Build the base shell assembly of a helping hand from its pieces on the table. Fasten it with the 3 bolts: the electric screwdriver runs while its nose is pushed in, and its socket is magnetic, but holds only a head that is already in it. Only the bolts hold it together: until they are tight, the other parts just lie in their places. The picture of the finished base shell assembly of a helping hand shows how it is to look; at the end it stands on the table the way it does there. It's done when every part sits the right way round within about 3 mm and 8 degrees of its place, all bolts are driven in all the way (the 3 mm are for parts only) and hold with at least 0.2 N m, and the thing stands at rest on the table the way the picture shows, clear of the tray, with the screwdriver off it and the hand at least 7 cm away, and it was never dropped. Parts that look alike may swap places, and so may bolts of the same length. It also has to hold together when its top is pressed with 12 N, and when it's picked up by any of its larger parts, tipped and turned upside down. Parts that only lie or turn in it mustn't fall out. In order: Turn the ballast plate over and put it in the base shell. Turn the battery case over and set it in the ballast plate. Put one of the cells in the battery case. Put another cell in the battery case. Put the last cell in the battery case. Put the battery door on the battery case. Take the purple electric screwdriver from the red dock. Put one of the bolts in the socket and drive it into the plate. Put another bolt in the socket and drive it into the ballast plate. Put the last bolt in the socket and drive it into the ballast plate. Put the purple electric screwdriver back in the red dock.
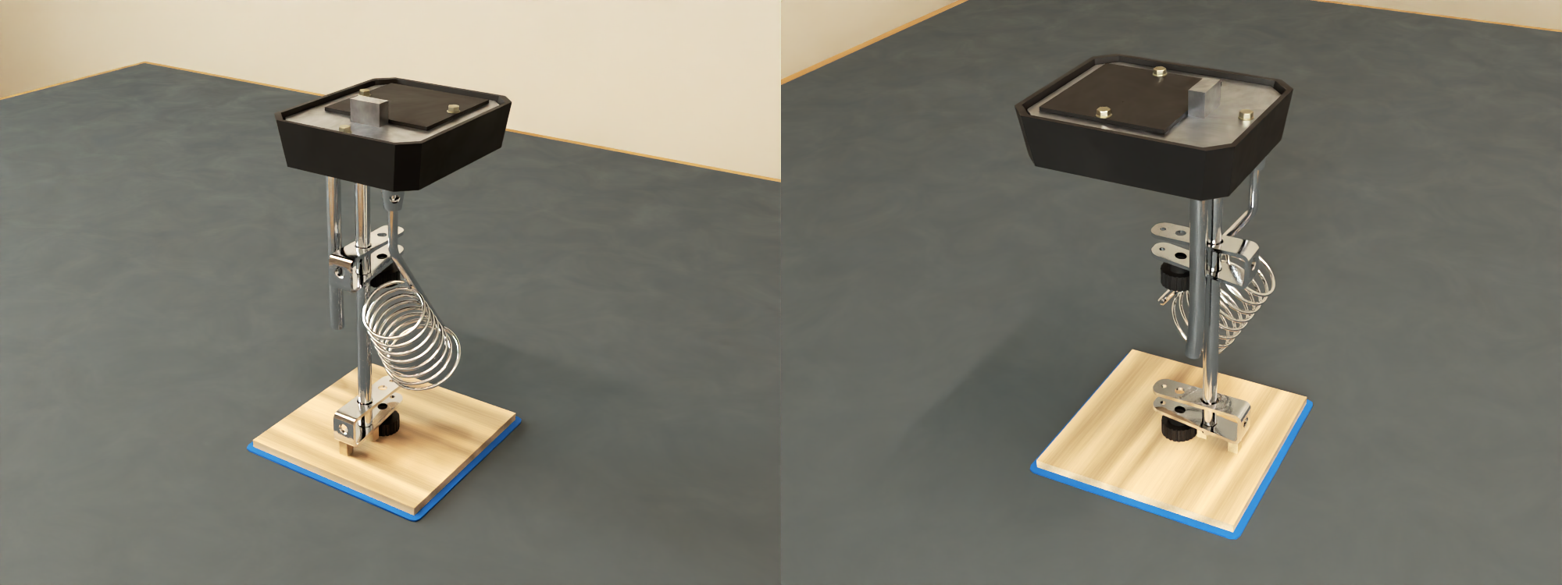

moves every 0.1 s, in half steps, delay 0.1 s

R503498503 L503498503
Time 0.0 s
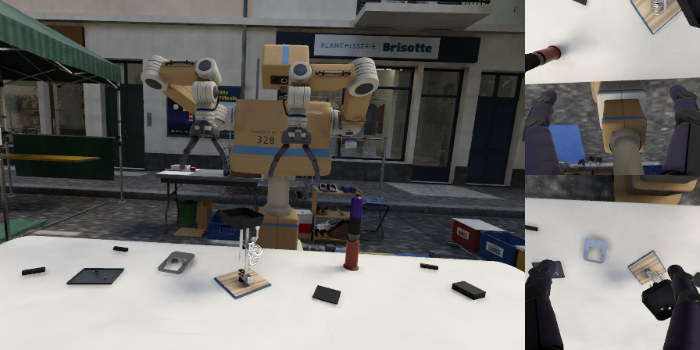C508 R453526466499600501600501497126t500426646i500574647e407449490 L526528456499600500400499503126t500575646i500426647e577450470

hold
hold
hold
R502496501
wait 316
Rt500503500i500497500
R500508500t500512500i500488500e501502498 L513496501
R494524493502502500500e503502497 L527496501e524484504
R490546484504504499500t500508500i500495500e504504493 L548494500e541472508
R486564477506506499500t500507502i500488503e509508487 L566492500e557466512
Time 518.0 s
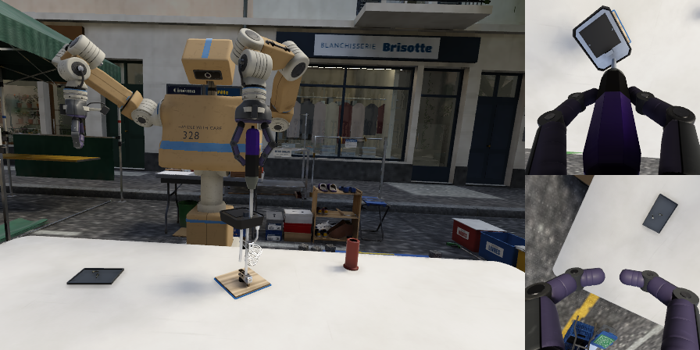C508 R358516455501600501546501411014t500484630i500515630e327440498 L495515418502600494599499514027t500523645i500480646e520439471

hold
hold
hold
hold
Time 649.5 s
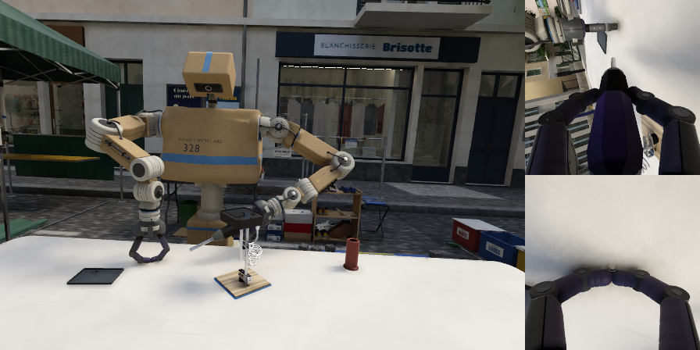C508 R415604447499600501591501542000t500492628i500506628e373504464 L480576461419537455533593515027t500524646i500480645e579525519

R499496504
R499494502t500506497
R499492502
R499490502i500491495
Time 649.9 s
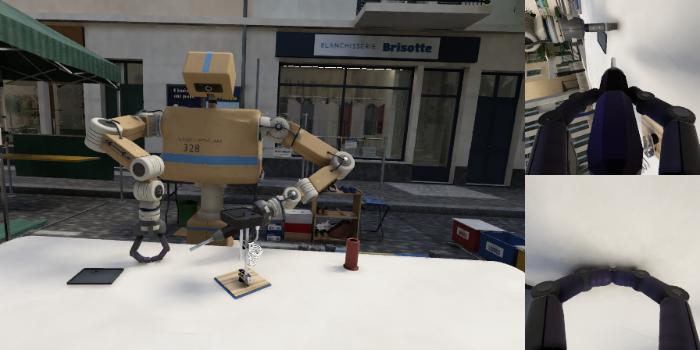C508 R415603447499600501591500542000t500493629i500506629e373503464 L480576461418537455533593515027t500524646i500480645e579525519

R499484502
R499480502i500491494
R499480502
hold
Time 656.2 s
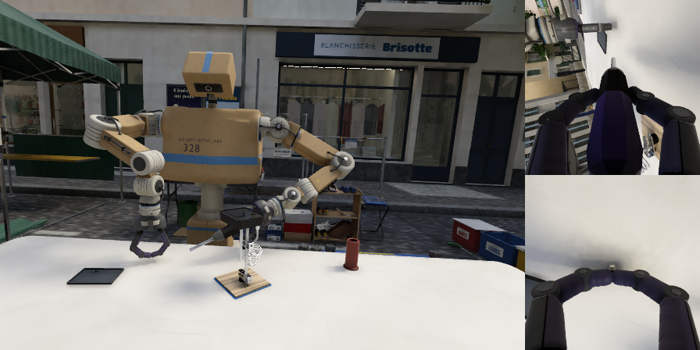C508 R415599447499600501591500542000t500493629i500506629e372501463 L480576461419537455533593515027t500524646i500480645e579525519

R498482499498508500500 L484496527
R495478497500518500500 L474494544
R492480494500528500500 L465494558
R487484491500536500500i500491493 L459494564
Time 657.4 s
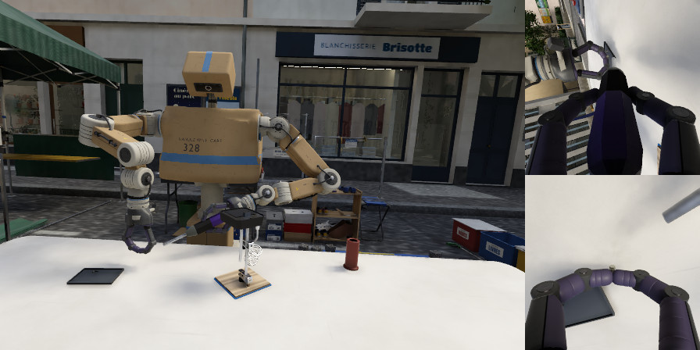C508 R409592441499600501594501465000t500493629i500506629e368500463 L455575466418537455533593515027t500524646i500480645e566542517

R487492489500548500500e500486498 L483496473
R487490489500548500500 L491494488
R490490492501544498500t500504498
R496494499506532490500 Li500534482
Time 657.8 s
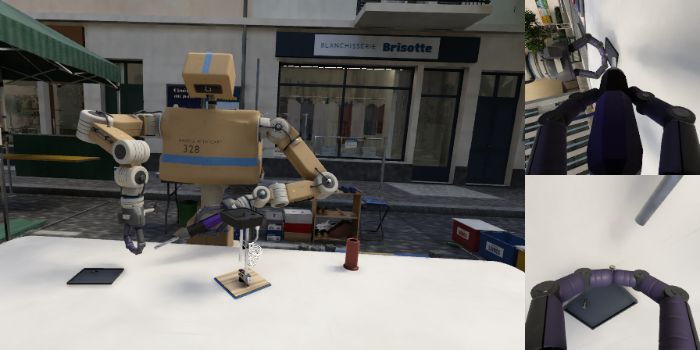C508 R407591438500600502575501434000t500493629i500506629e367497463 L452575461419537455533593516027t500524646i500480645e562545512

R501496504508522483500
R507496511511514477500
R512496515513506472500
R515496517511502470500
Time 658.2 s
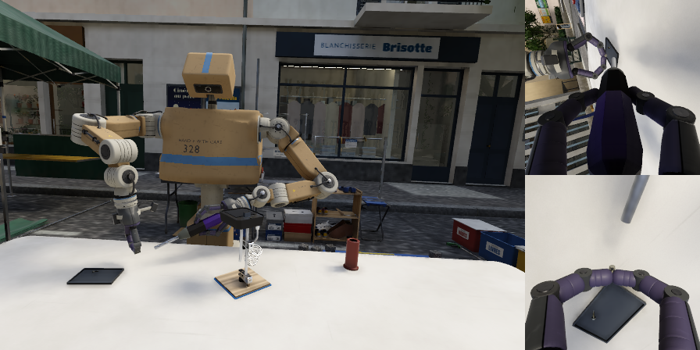C508 R408591439514599508563497423000t500493629i500506629e361500464 L452575461419537455533593516027t500524646i500480645e562545512

R516498514510500473500
R511498512509498479500
R507498511507500486500 L500496502
hold
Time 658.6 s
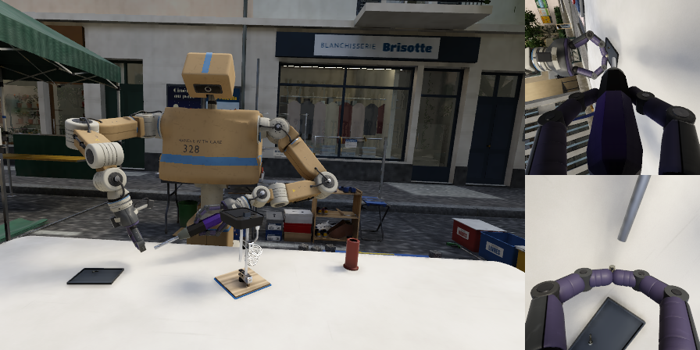C508 R412590442531594515563492422000t500493629i500506629e354503466 L452575461419537455533593516027t500524646i500480645e562545512

hold
hold
hold
hold
hold
hold
hold
hold
hold
hold
Ri500490493
hold
hold
hold
hold
hold
hold
hold
hold
hold
hold
hold
hold
Li500534483
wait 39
R505500505
R512504505i500490492
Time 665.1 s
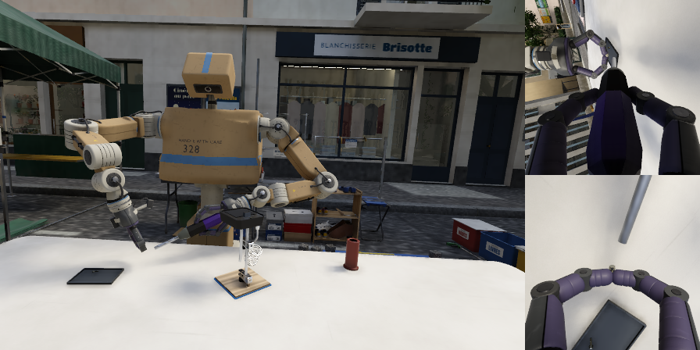C508 R412590442533593516562491422000t500493629i500506629e353504467 L452575461419537455533593516027t500524646i500480646e562545512

R514504507
R514504507
R514504507
R512504507
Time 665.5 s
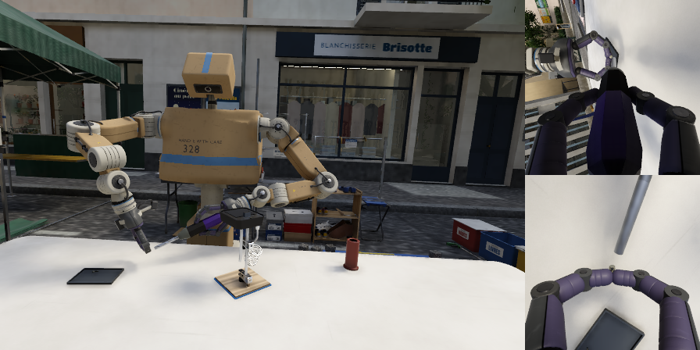C508 R415592443533593516562492422000t500493629i500506629e355505466 L452575461419537455533593516027t500524646i500480646e562545512

R510500506
R505494505
hold
hold
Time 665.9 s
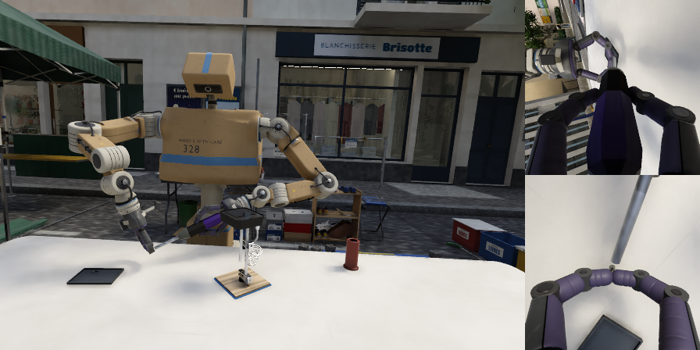C508 R417592444533593516562491422000t500493629i500506629e356506466 L452575461419537455533593516027t500524646i500480646e562545512

hold
hold
R500498502
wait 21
R501496504
hold
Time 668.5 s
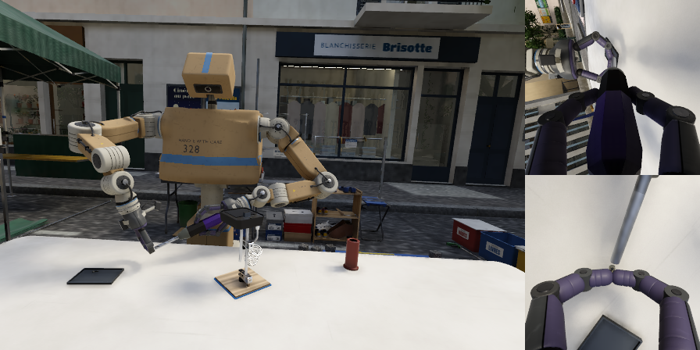C508 R417592444533593516562491422000t500493629i500506629e357506466 L452575461419537455533593516027t500524646i500480646e562545512

R503496503
R503494503
hold
R501496504
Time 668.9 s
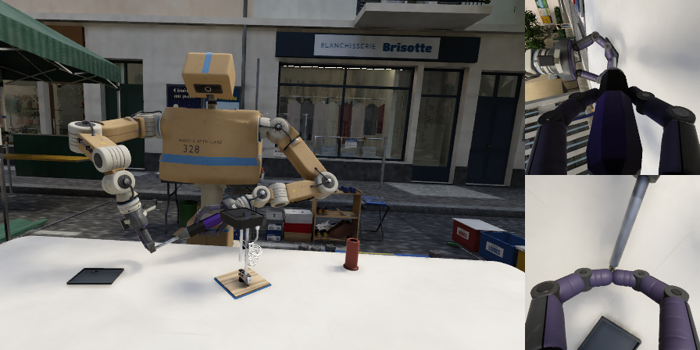C508 R418592444533593516562491422000t500493629i500506629e357506466 L452575461419537455533593516027t500524646i500480646e562545512

hold
R503496503
hold
R501496504t500504499
R501496504
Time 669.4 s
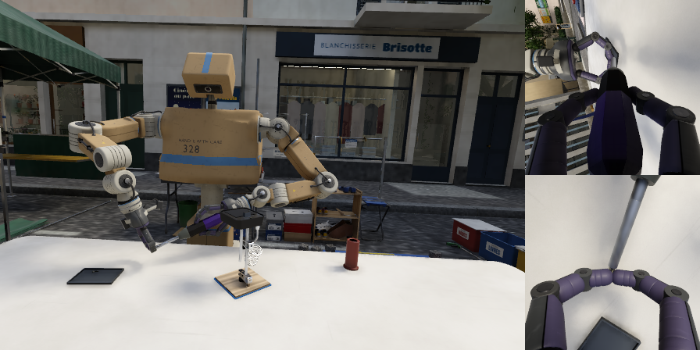C508 R419592444533593516562491422000t500493629i500506629e357506466 L452575461419537455533593516027t500524646i500480645e562545512

R499496502
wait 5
R500498502
hold
R500498500
R500498500
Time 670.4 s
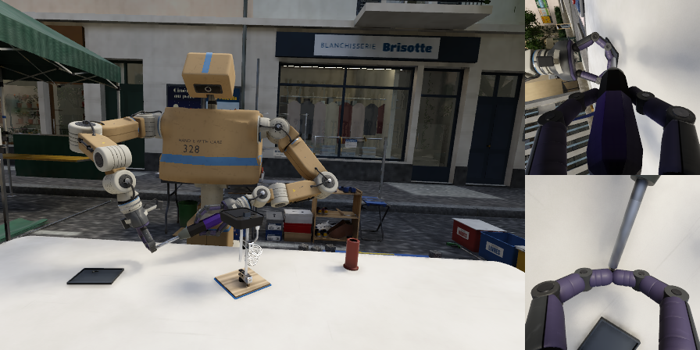C508 R419592444533593516562491422000t500493629i500506629e357505466 L452575461419537455533593516027t500524646i500480645e562545512

R500498500
hold
hold
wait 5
R501496504502504500500
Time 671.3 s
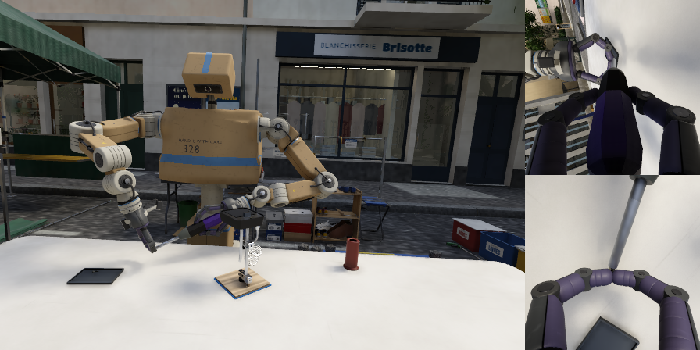C508 R419592444533593516562491422000t500493629i500506629e358506466 L452575461419537455533593516027t500524646i500480645e562545512

R501496504504510501500
R501496506505516503500
R502496508507520504500
R502496508507522502500t500504498
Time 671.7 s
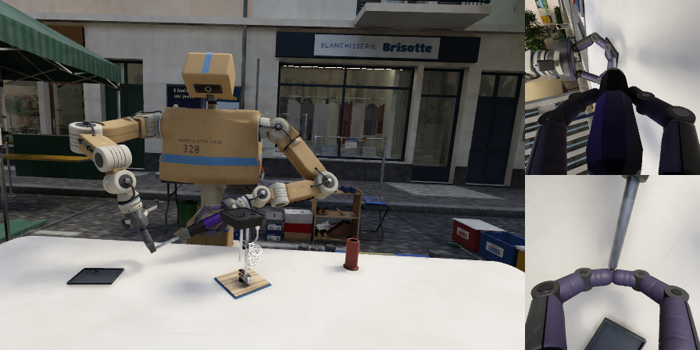C508 R419592444532593516555495417000t500493629i500506629e358506466 L452575461419537455533593516027t500524646i500480645e562545512

R501498506507522502500
R500498506507518502500
R499498504504512501500
hold
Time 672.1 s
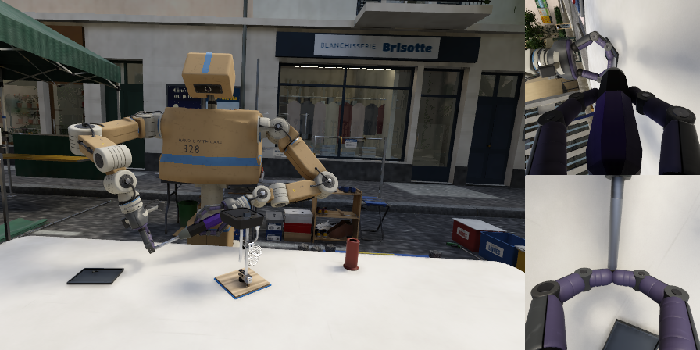C508 R419592445533593516543501410000t500493629i500506629e357507466 L452575461419537455533593516027t500524646i500480645e562545512

hold
hold
hold
R501496504e507526504
hold
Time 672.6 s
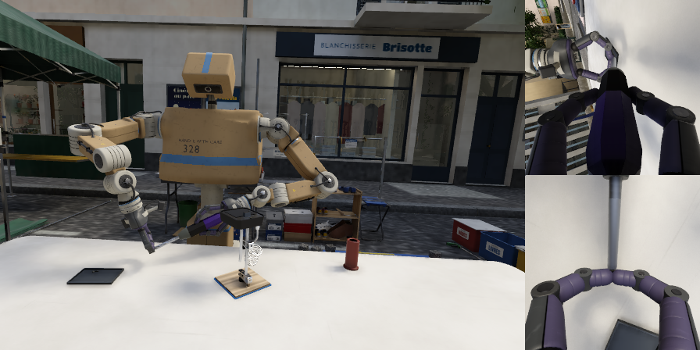C508 R419592445533593516542501409000t500493629i500506629e357508467 L452575461419537455533593516027t500524646i500480645e562545512

L499496502505498503500
L499496502521490511500
L498496500540484519500
L496496501551478522500
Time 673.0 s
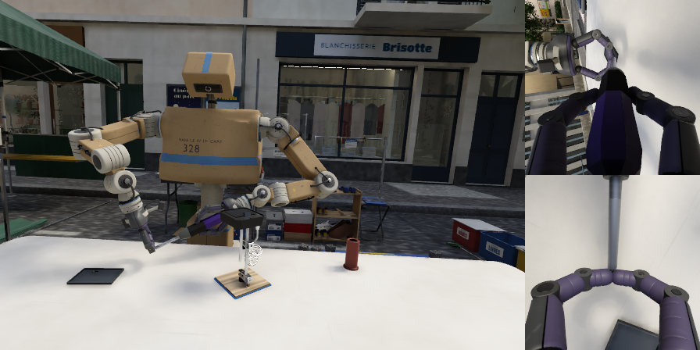C508 R419592445533593516541501409000t500493629i500506629e357511467 L452575461419538455527592528027t500524646i500480645e562545512

L496494501554476525500
R500496502 L497494503547480523500
R501498504 L499494502538484519500
L498496500521490509500
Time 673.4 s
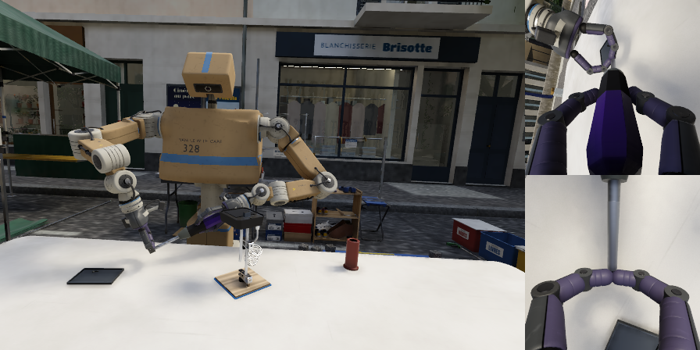C508 R419591445533593516542501409000t500493629i500506629e357511467 L452575461419540457505578562027t500524646i500480645e562545512

R501498504 L498496500502498501500
L499496502477510489500
L499498502455520478500
R503498503 L499498502439526472500
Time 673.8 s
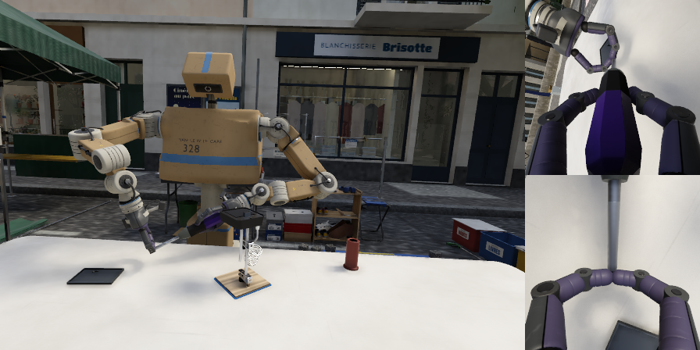C508 R419592445533593516541501409000t500493629i500506629e357511467 L452575461419540457509581558027t500524646i500480646e562545512

L500498500432528470500
R501496504 L500498500428530469500
L498498500428532467500e503496489
L498496500432528470500
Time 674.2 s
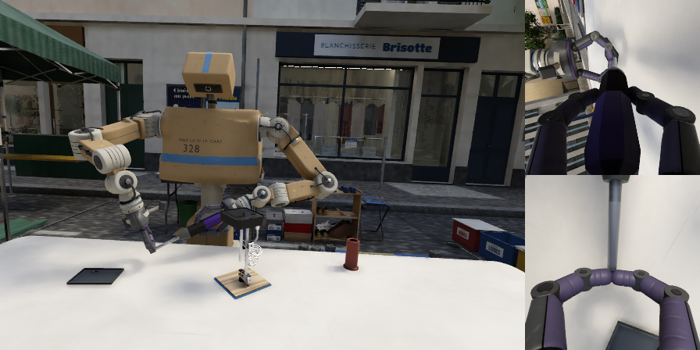C508 R419592445533593516541501409000t500493630i500505628e357511467 L452576461418536455537593509027t500524646i500480646e562545513

Rt500506496i500493497 L498496500437526473500
L498496500447522477500
R503496503 L498496500461516483500
Rt500505498i500492496 L498496500479510491500t500473488
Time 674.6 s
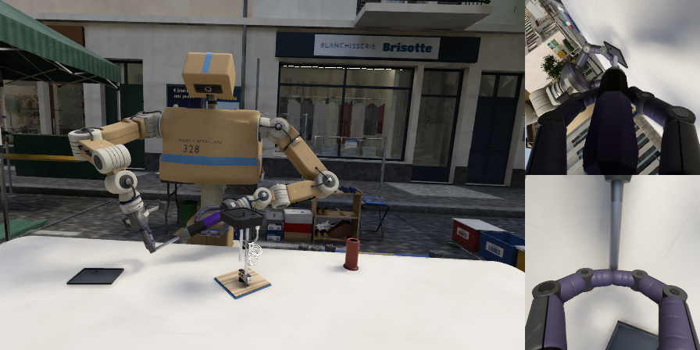C508 R419592445533593516541501409000t500494628i500504629e357511467 L453575460417533455551578464027t500523645i500480646e563544511

hold
R500496502
Rt500506497i500491495 L497496503
hold
hold
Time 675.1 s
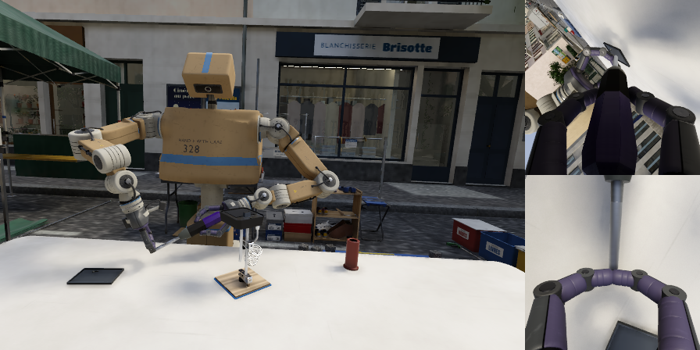C508 R420592445533593516541501409000t500495629i500504630e357511467 L453575460417533456552575458027t500523645i500480646e563544511

hold
Rt500501498i500497497
Rt500494500i500506500
R500498502t500490502i500510501
Rt500491502i500510502
Rt500493501
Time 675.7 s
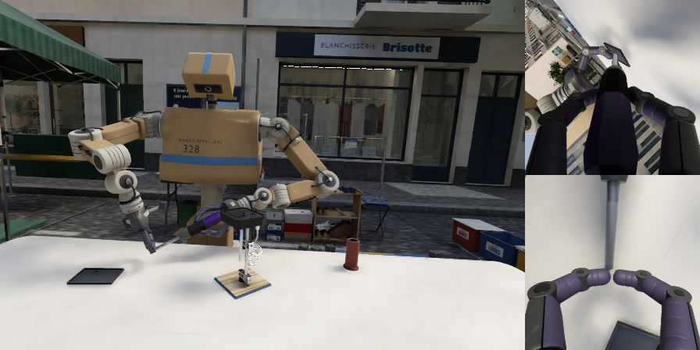C508 R420592445533593516541501409006t500488630i500510630e357511467 L453575460417533456552575458027t500523645i500480646e563544511

Rt500495500
hold
Rt500499500
Rt500502500
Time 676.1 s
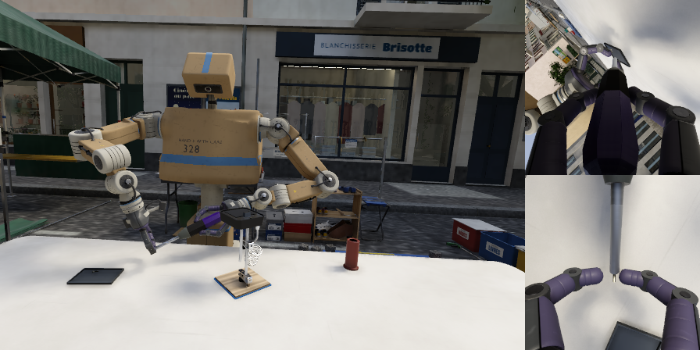C508 R420592445533593516542501409016t500482630i500515631e357511467 L452575460417533456552574458027t500523645i500480646e563544511

R497498503
hold
hold
hold
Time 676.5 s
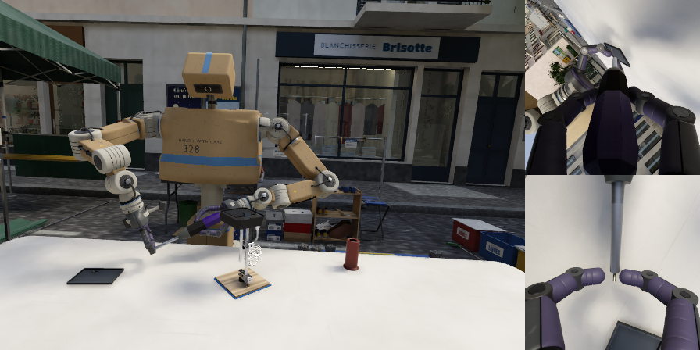C508 R420592445533593516542501409014t500484630i500515631e357511467 L452575460417533456552574458027t500523645i500480646e563544511

Li500535482
hold
hold
hold
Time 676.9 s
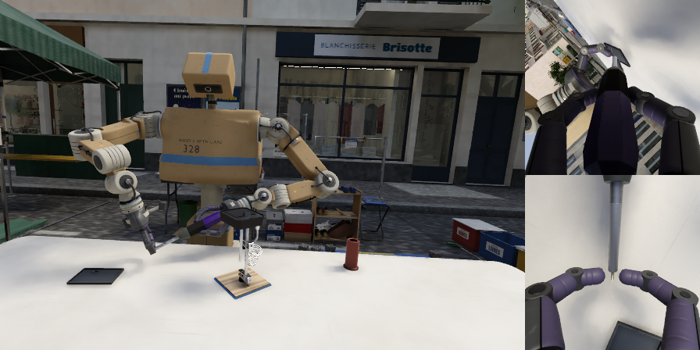C508 R419592445533593516542501409014t500484630i500515631e357511467 L452575460417533456552574458027t500523645i500480646e563544511

hold
hold
hold
hold
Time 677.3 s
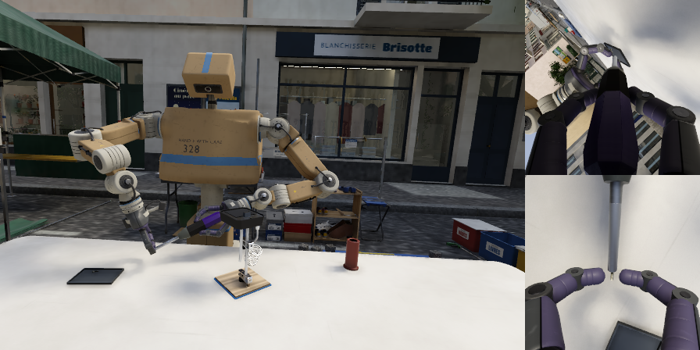C508 R419592445533593516542501409014t500484630i500515631e357511467 L452575460417533456552574458027t500523645i500480646e563544511

hold
hold
hold
hold
hold
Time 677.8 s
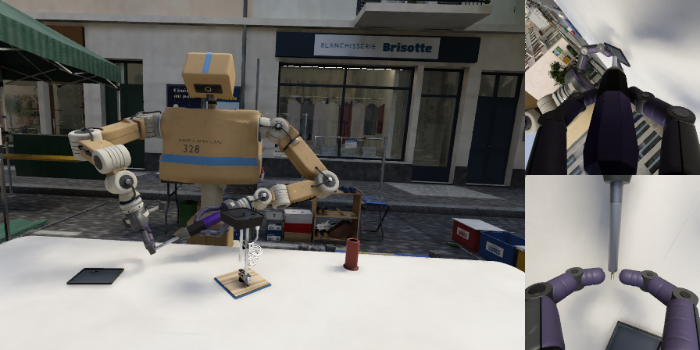C508 R419592445533593516542501409014t500484630i500515631e357511467 L452575460417533456552574458027t500523645i500480646e563544511

hold
hold
hold
hold
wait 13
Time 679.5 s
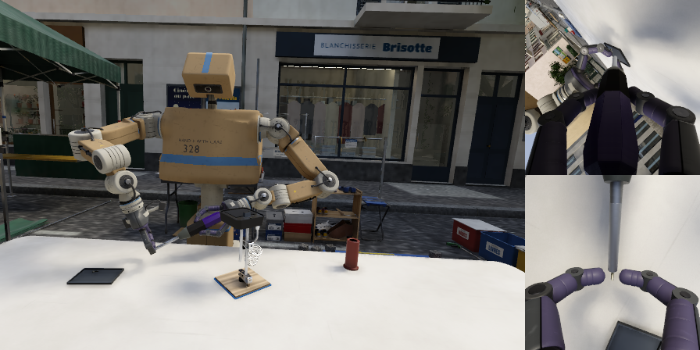C508 R419592445533593516542501409014t500484630i500515631e357511467 L452575460417533456552574458027t500523645i500480646e563544511

hold
hold
hold
hold
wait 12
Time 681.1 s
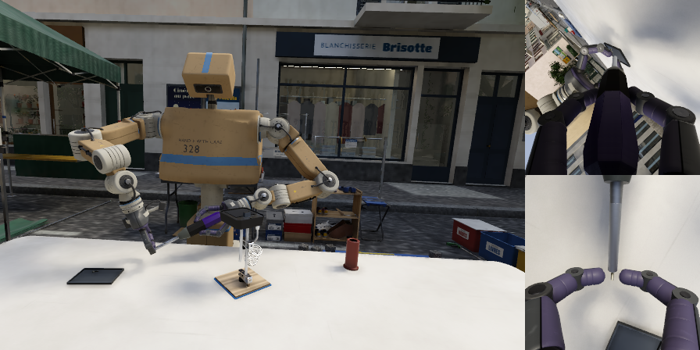C508 R419592445533593516542501409014t500484630i500515631e357511467 L452575460417533456552574458027t500523645i500480646e563544511

hold
hold
hold
hold
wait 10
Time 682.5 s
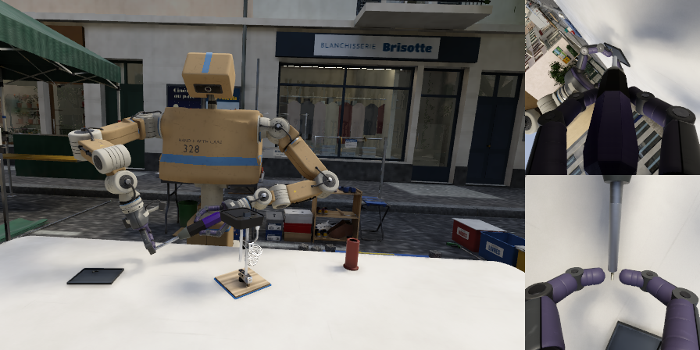C508 R419592445533593516542501409014t500484630i500515631e357511467 L452575460417533456552574458027t500523645i500480646e563544511

Lt500474489
hold
hold
hold
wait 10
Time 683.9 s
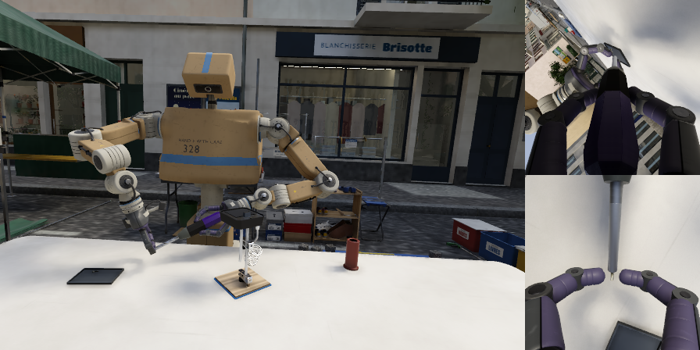C508 R419592445533593516542501409014t500484630i500515631e357511467 L452575460417533456552574458027t500523645i500480646e563544511

hold
Li500536481
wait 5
R496488499e501486496 L503494503
R489476497 L505492505
R477460498499500502500e484462496 L510488506498500499500
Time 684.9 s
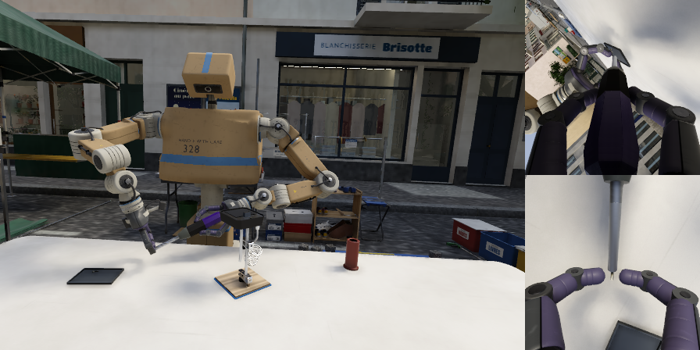C508 R419590445533593516542500409014t500484630i500515631e356509467 L453575460417533456552574458027t500523645i500480646e564544511

R465446499e475446498 L516482506497500497500
R453436502499498504500e468438502 L523468500495502489500
R441430505498498507500e461430508 L525450494491502482500
R435428511496498509500e458424515 L526432481487506472500
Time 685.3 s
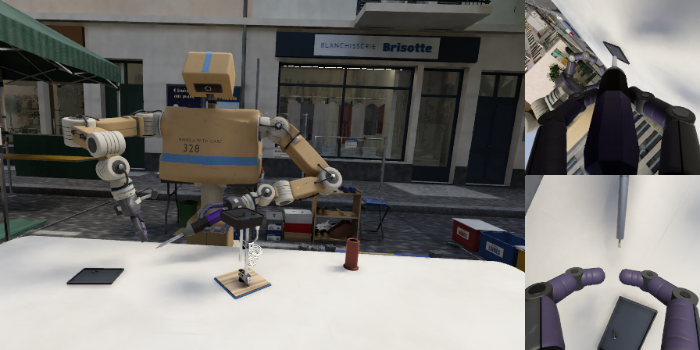C508 R412580444531594515542500409014t500484630i500515631e351500467 L456572461418535455554571456027t500523645i500480646e567540511

R432428517495498512500e460422521 L526416471485510465500e514424418
R429428520495498514500e461424526 L526406464483510459500
R426430519495498514500e467426531 L528404464480512455500
R428428516495498512500e470422535 L531398459480514455500
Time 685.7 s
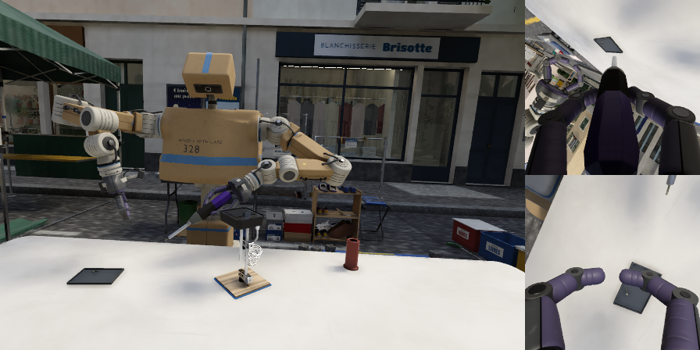C508 R397566447523597511543500410014t500484630i500515631e340483472 L462556455425550456567551446027t500523645i500480646e570526495

R428432518495498514500e475428539 L531402461484514454500
R427430521495496514500e478428545 L531400461486514454500
R427432521497496513500e481434548 L531402461488516453500e460360459
R428428518495498514500e486434549 L529398462489520455500e465354484
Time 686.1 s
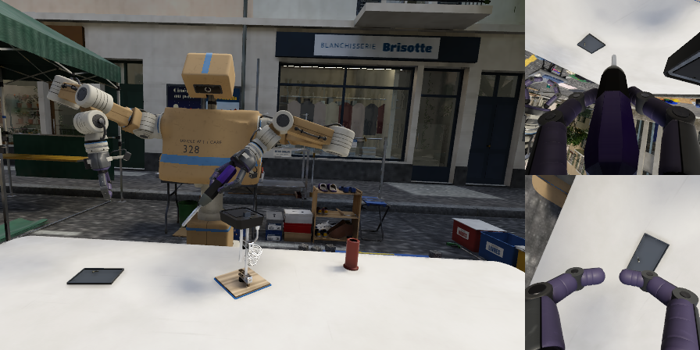C508 R381551450514599507545500410014t500484630i500515631e333467482 L469536447440567456571521433027t500523645i500480646e564497477

R428430518495498514500e488444549 L528400464491520455500e466360503
R435436519497498513500e495448547 L528400464493522456500e458368515
R440442517497498511500 L528402466493524458500e453376526
R458454513496498509500e502470531 L537414474496524460500e455392534
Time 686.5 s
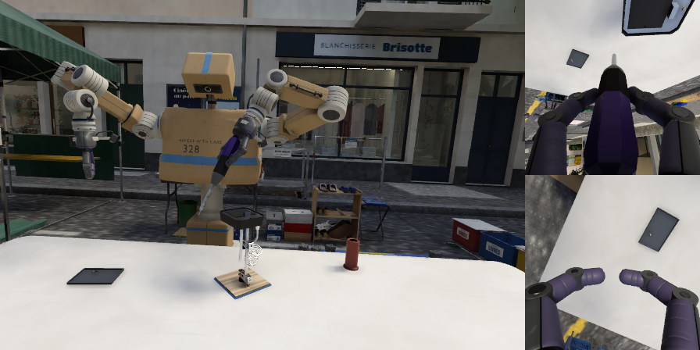C508 R365537454505600503546500411014t500484630i500515631e329455494 L476516438458581460562493422027t500523645i500480646e556467477

R469468510498498507500e509472520 L548428486496524460500e459406540
R483480506 L565448502498526459500e471422549
R495490503500500502500 L579468519500526461500e485436553
L583482526503524464500e492446556
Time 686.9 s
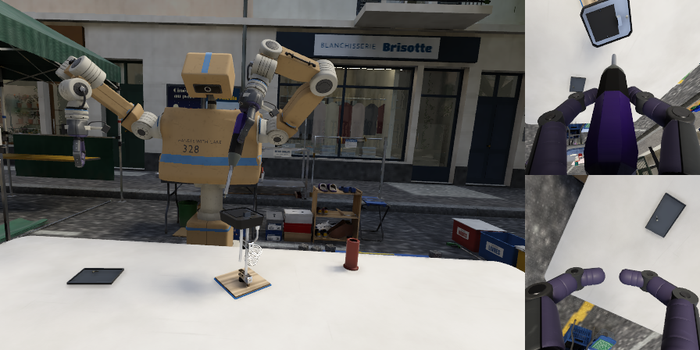C508 R358530455501600501547500412014t500484630i500515631e328449500 L487501435477591465540476412027t500523645i500480646e549447486

R502498501500500502500 L577490528504522468500e494456551
L562494525504518474500e493468539
L544496520503514481500e491476531
L524496512501508489500
